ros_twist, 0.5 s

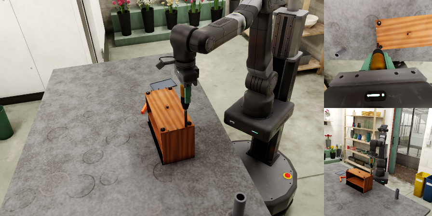R 555 -55 321, 2 0 -100, -52 -85 -1, 32. Base. Camera 1167 478 867, -55 -60 -59, -69 72 -8

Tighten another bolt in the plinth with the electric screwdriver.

twist: {linear: {x: 0.001, y: 0.002, z: -0.004}, angular: {x: 0.00, y: 0.00, z: 0.00}}
gripper: {position: 0.000}
cmd_vel: {linear: {x: 0.000, y: 0.000}, angular: {z: 0.000}}
